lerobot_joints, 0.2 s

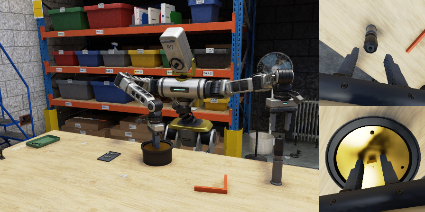R joints 106 9 -116 87 -73 69 114, 445 -3 85, 1 -1 -100, -67 -74 0, 32. L joints 118 60 -110 44 -84 103 13, 460 573 250, 0 0 -100, 50 -86 0, 50. Torso joints 326. Base. Camera 1634 596 602, -88 -42 -23, -43 90 -3
{"right_j1.pos": 106.3, "right_j2.pos": 8.7, "right_j3.pos": -116.1, "right_j4.pos": 87.3, "right_j5.pos": -72.6, "right_j6.pos": 68.7, "right_j7.pos": 113.8, "right_grip.pos": 29, "left_j1.pos": 117.8, "left_j2.pos": 60.1, "left_j3.pos": -109.6, "left_j4.pos": 44.5, "left_j5.pos": -84.0, "left_j6.pos": 103.1, "left_j7.pos": 13.0, "left_grip.pos": 45, "t1.pos": 326.5, "forward.pos": 0.0, "left.pos": 0.0, "turn_left.pos": 0.0}

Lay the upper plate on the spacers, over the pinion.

{"right_j1.pos": 106.3, "right_j2.pos": 8.9, "right_j3.pos": -116.0, "right_j4.pos": 87.4, "right_j5.pos": -72.5, "right_j6.pos": 68.6, "right_j7.pos": 113.7, "right_grip.pos": 29, "left_j1.pos": 117.8, "left_j2.pos": 60.1, "left_j3.pos": -109.6, "left_j4.pos": 44.4, "left_j5.pos": -84.0, "left_j6.pos": 103.1, "left_j7.pos": 13.0, "left_grip.pos": 45, "t1.pos": 326.5, "forward.pos": 0.0, "left.pos": 0.0, "turn_left.pos": 0.0}
